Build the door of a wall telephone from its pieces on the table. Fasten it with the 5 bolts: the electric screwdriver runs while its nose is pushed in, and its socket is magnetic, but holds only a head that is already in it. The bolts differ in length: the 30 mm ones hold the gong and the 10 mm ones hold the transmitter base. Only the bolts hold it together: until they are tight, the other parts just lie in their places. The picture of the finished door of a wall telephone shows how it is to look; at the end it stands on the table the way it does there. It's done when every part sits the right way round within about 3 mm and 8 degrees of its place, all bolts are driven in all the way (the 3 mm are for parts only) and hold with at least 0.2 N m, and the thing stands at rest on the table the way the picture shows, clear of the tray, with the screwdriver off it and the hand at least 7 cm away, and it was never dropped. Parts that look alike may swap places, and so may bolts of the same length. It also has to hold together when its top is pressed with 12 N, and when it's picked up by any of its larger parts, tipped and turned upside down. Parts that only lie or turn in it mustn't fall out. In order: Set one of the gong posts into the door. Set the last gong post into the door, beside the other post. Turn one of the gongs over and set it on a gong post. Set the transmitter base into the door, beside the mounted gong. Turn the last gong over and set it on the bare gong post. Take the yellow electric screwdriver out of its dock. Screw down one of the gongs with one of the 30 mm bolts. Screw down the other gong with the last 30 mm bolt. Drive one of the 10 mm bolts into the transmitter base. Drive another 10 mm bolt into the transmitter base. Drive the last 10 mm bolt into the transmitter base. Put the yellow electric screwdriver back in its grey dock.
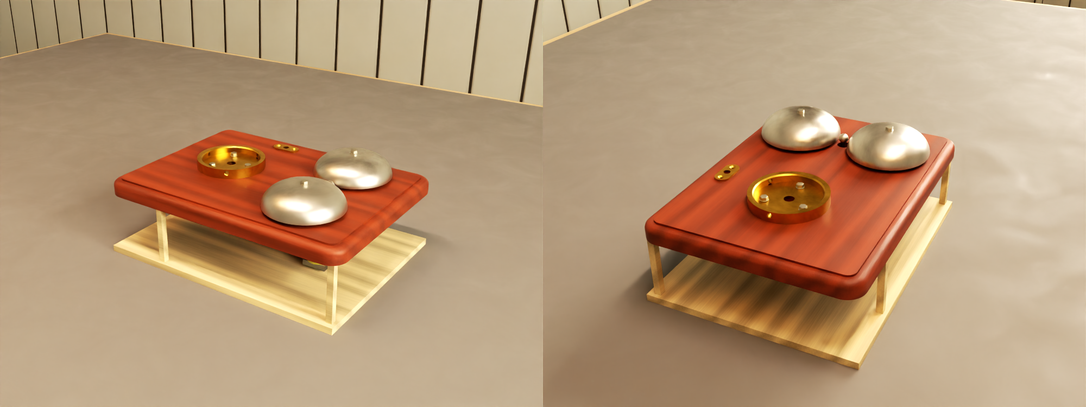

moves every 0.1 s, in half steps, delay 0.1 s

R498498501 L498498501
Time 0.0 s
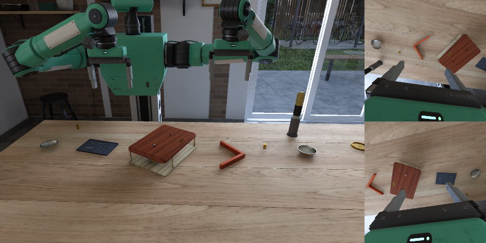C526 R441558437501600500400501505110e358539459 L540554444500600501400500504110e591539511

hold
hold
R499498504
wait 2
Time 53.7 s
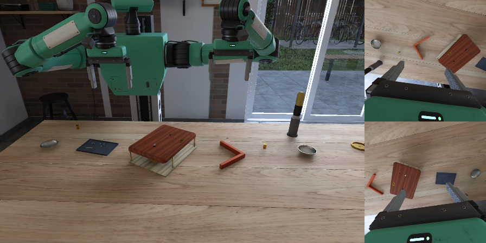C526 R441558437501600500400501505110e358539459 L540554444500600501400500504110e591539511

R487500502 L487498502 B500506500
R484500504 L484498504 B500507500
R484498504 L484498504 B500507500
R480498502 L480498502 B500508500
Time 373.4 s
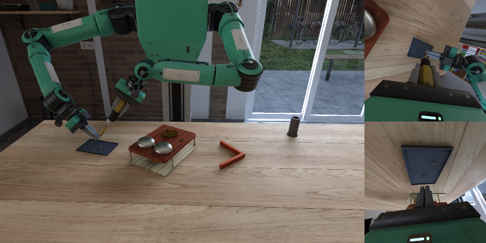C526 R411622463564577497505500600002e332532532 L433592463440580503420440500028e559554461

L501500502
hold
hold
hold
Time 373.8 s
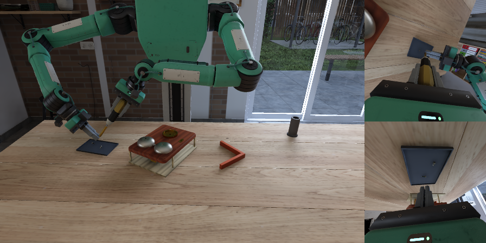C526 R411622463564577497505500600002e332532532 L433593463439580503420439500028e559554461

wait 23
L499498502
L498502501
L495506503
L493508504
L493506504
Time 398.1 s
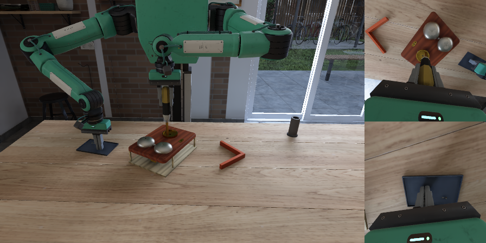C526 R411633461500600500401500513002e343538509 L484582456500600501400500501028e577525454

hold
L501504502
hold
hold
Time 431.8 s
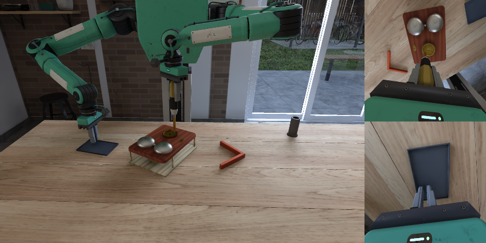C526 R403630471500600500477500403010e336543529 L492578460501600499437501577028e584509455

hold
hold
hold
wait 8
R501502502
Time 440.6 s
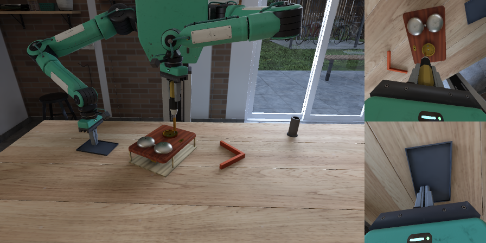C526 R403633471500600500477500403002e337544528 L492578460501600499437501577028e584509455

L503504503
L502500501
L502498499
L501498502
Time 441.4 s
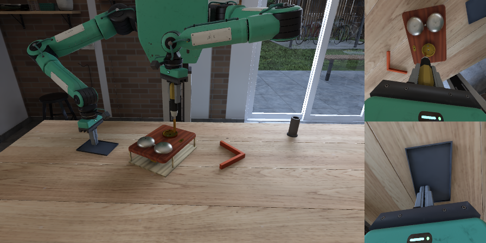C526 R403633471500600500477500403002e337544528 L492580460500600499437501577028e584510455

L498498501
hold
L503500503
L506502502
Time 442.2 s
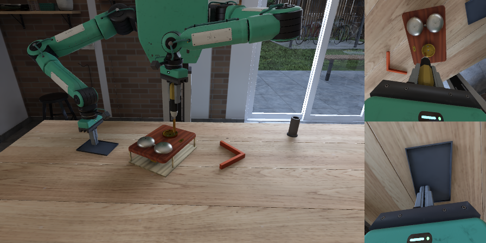C526 R403633471500600500477500403002e337544528 L492580460500600499437500577028e584510455

L503508503
hold
L506508502
L506510502
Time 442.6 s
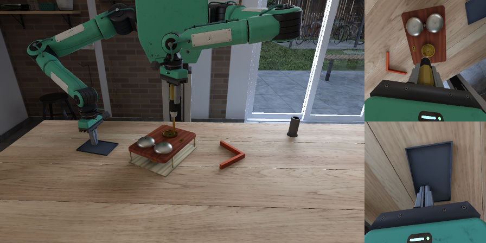C526 R403633471500600500477500403002e337544528 L492580460500600499437500577028e584511455

L504510501
L502498501500500500500
hold
L504500501498500499500
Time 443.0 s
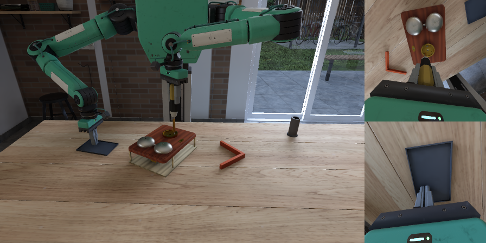C526 R403633471500600500477500403002e337544528 L492580460499600500437500577028e584511455

hold
hold
hold
hold
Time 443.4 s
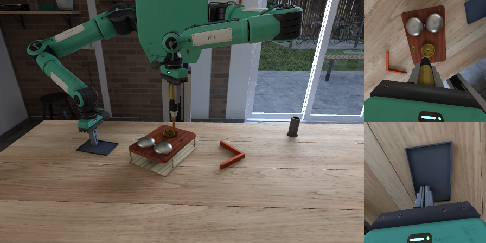C526 R403633471500600500477500403002e337544528 L492580460499600500437500577028e584511455

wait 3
L504498501499500498500
L502492501
L501492502
L501492502
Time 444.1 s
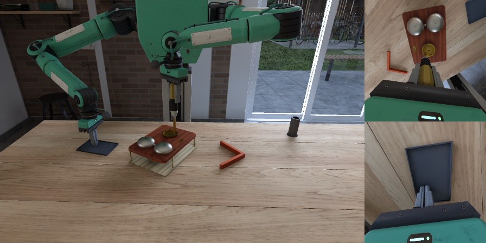C526 R403633471500600500477500403002e337544528 L492579460501600499437501577028e584510455

hold
hold
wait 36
L501500502
L503504503
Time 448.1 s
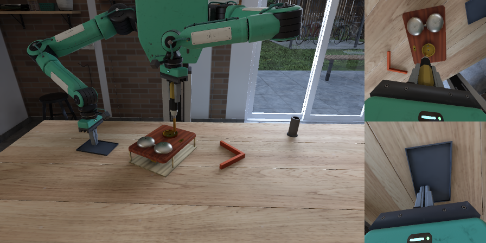C526 R403633471500600500477500403002e337544528 L492579460500600499437501577028e584510455

L502502501
L502500501
L501498502
L503498505
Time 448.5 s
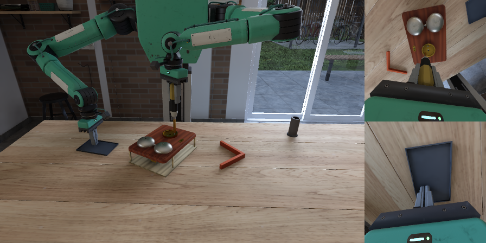C526 R403633471500600500477500403002e337544528 L492580460501600499437501577028e584511455

hold
L504496501
L500496500
L498498501
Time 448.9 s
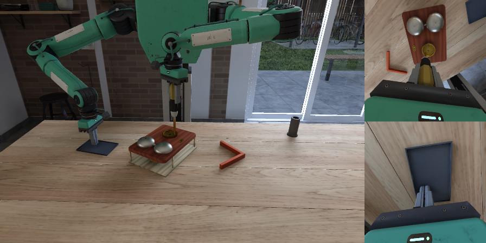C526 R403633471500600500477500403002e337544528 L492580460500600499437501577028e584511455

L499500502
L502500501
L504500501
L503500503
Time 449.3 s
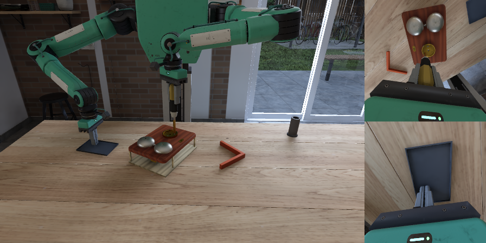C526 R403633471500600500477500403002e337544528 L492581460501600499437501577028e583511455

L503500503
L501500502
L501500502
L501502502
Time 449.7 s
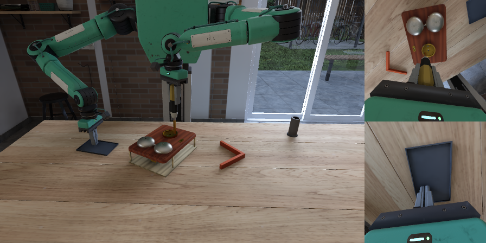C526 R403633471500600500477500403002e337544528 L492581460501600499437501577028e583511455

L502504501
L502506501
L503506503
L503506503
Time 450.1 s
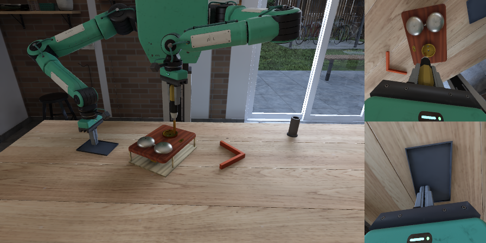C526 R403633471500600500477500403002e337544528 L492581460501600499437501577028e583511455

L503508503
hold
hold
L501506502
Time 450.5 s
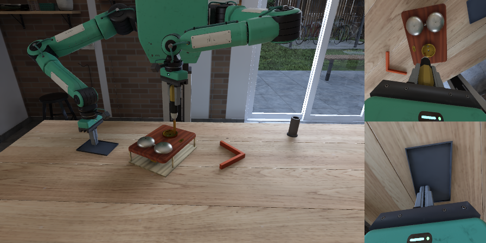C526 R403633471500600500477500403002e337544528 L492582461500600499437501577028e584512455

hold
hold
L504506501
hold
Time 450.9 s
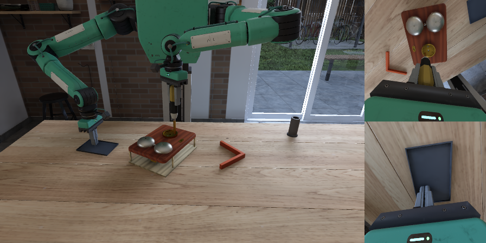C526 R403633471500600500477500403002e337544528 L492582461501600499437501577028e583512455

hold
hold
hold
L501506502
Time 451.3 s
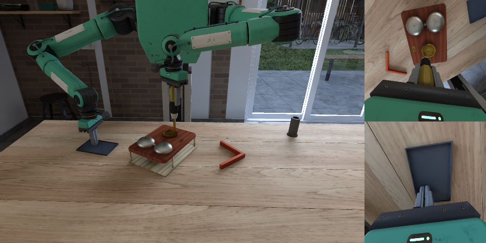C526 R403633471500600500477500403002e337544528 L492582460500600499437501577028e584512455

hold
hold
hold
hold
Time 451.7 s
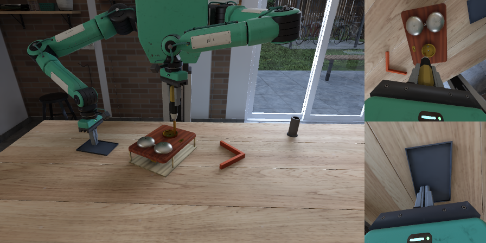C526 R403633471500600500477500403002e337544528 L492582460501600499437501577028e583512455

hold
L501506502
hold
L502506501
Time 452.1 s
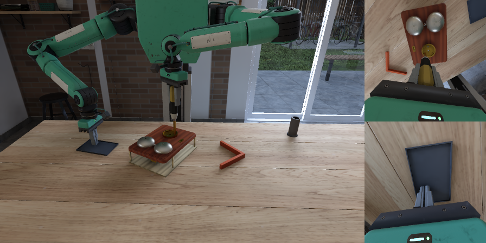C526 R403633471500600500477500403002e337544528 L492582460501600499437501577028e583512455

hold
hold
L503506503
hold
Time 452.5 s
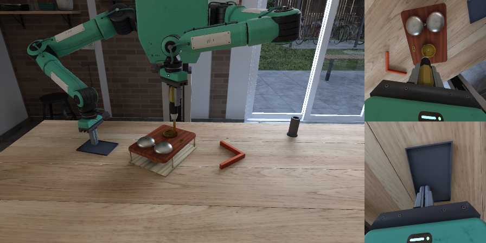C526 R403633471500600500477500403002e337544528 L492583460501600499437501577028e583512455

hold
hold
hold
hold
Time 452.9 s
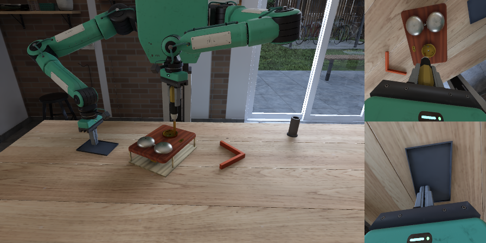C526 R403633471500600500477500403002e337544528 L492583460500600499436501577028e584512455

hold
hold
hold
hold
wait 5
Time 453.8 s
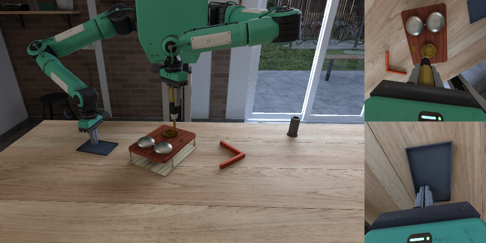C526 R403633471500600500477500403002e337544528 L492583460500600499437501577028e583512455

hold
hold
hold
hold
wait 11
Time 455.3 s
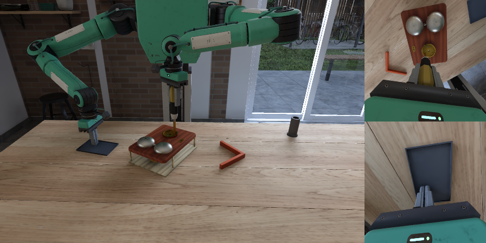C526 R403633471500600500477500403002e337544528 L492583460500600499437501577028e583512455

hold
hold
hold
hold
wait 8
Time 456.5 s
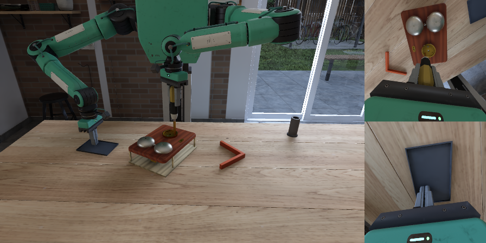C526 R403633471500600500477500403002e337544528 L492583460500600499437501577028e583512455

hold
hold
hold
hold
hold
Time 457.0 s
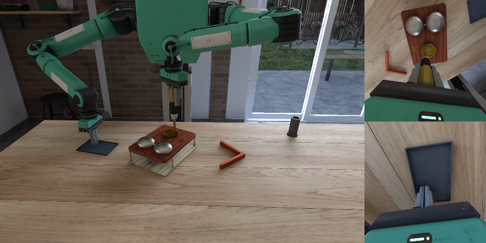C526 R403633471500600500477500403002e337544528 L492583460500600499437501577028e583512455

hold
hold
hold
hold
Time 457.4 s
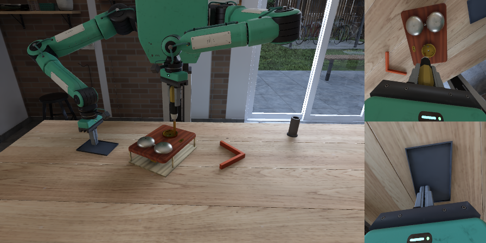C526 R403633471500600500477500403002e337544528 L492583460500600499437501577028e583512455

hold
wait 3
R502496501
R500484500500496500500
R500474500499490502500
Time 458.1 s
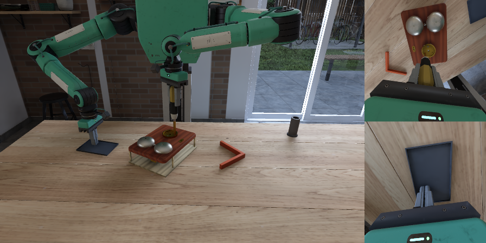C526 R403633471500600500477500403002e337544528 L492583460500600499437501577028e583512455

R499480502499478502500
R498490501499468504500
R498496499499464504500
R501496498499464504500 L502506501
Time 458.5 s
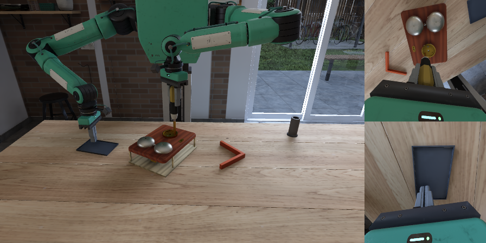C526 R402630471499600499492499400002e336542528 L492583460500600499437501577028e583512455

R500496500499464504500
R499496502499464504500
R498496499499464504500 L503506503
R498494499499464504500
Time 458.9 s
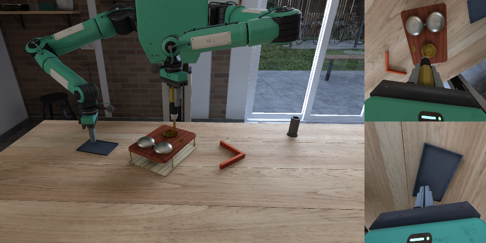C526 R401629471496600498524499403002e336542528 L492583460501600500437501577028e583513455

R500494500499464504500
R500496500499464504500
R500496500499464504500
R498496499499464504500e498490493
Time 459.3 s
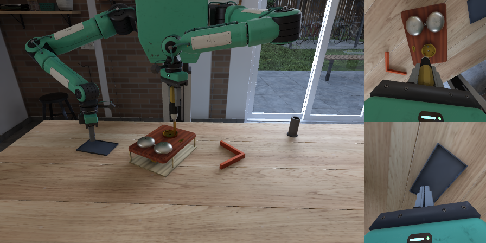C526 R401629471494600496547499412002e336541527 L492583460500600499437501577028e584513455

R499496498497464503500
R499496498495466503500
R500496500493466504500
R501494498493464504500
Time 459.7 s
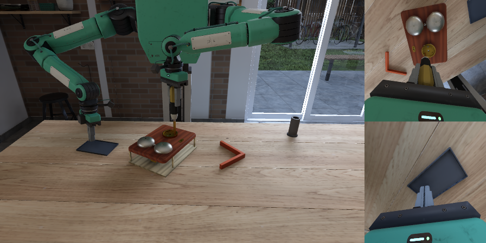C526 R400628470493599492569499428002e336539527 L492583460500600499437501577028e584513455

R501494498494464505500
R499496498495464503500
R499496496493464502500
R501494498493464504500
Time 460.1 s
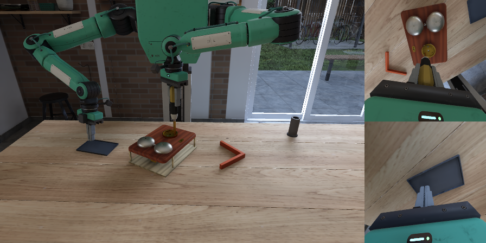C526 R400627469494599485586498450002e335537529 L492583460500600499437501577028e584513455

R501494498494466505500
R501496498495466503500
R501496498493464502500
R501496498491464501500
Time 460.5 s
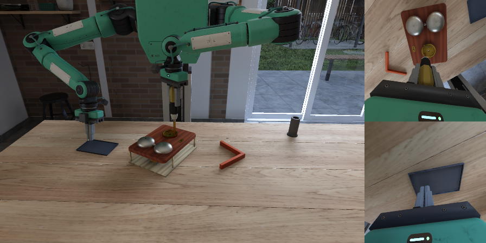C526 R400627469496598479597499475002e334536531 L492583460500600499437501577028e584513455

R501496498492466500500
R502496499492466498500e493480510 L501504502
R502494499490464497500 L502496501
R501494498490464497500 L504486501
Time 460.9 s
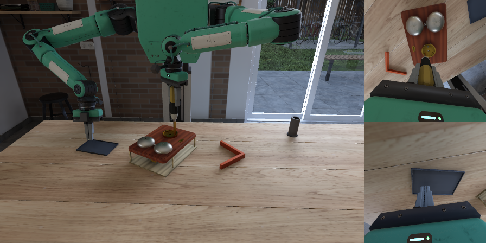C526 R400626468502596473600498502002e332532533 L492583460500600499437501577028e583512455

R502496499490466497500 L501476502499500504500
R504494499490466497500 L499460504500500508500
R504494501490464497500 L494444505500500513500
R504494501490464497500 L484440504501500517500
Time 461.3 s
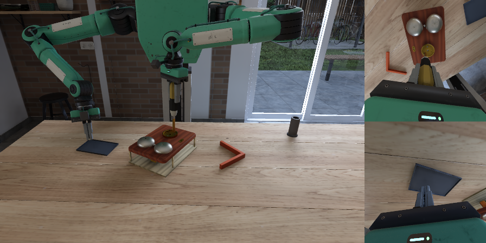C526 R400626467512594468596498529002e331529537 L492578460497600499437499577028e585511456

R502494501490466497500 L456454506500500519500e492490498
R504496501490466497500 L433474507502500521500
R502496501490464497500 L420488507502500521500
R504496501493464496500 L422496510502500521500
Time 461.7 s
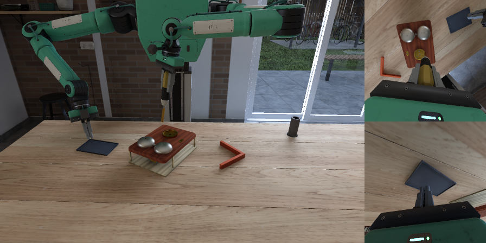C526 R400624467523591466584499554002e330525539 L482568461483599500438489577028e584509455

R504492501494466494500 L424494510500500521500e458522487
R504492501495466490500 L425496513500500521500
R505494504495464490500 L423494512499500523500
R505494504495464490500e501490490 L424496510501500523500
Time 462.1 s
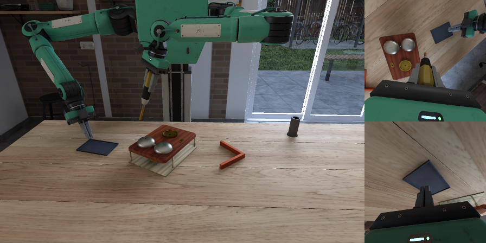C526 R401624467536588469567498574002e329524542 L465568463469595501440479577028e575514452

R505496504495466490500 L426508511502500521500
R505494504495466490500 L428518511499500523500e461540498
R506494506495464490500 L434530511499500523500
R505494506495464490500 L442538512501500523500
